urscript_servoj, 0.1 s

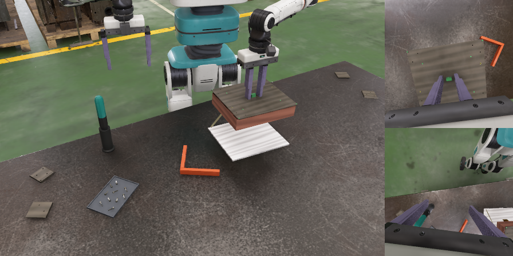R joints 86 77 -73 118 -84 103 -139, 370 -365 273, 0 0 -100, 0 100 0, 128. L joints 93 11 -97 67 -85 86 66, 543 48 197, 0 1 -100, 19 -98 -1, 34. Torso joints 400. Base. Camera 1500 -374 802, -79 17 -59, 21 98 0
servoj([1.5054, 1.3499, -1.2674, 2.0521, -1.4700, 1.7935, -2.4253]) # right
rq_move(0) # right
servoj([1.6212, 0.1910, -1.6864, 1.1674, -1.4902, 1.4955, 1.1595]) # left
rq_move(187) # left
set_torso([0.400])
set_base([0.000, 0.000, 0.0000])

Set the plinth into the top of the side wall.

servoj([1.6253, 0.1951, -1.6795, 1.1697, -1.4835, 1.4981, 1.1575]) # left
set_base([0.000, 0.000, 0.0003])
